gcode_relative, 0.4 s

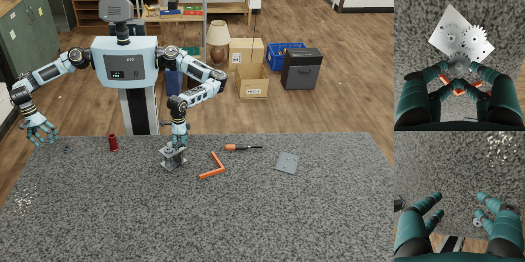R 504 -309 206, 23 28 -93, -12 -94 -32, 59, tips 19 -38 131, 19 38 131, -19 38 131, -19 -38 131. L 462 286 141, 1 4 -100, -98 18 0, 36, tips 18 25 130, 19 -27 131, -19 -6 130, -19 4 130. Base. Camera 1596 346 1146, -77 1 -63, 2 100 0

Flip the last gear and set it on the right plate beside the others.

T2 G91 G1 X0.3 Y0.4 Z-6.3 A-0.1 B-0.4 C0.5 S21.3
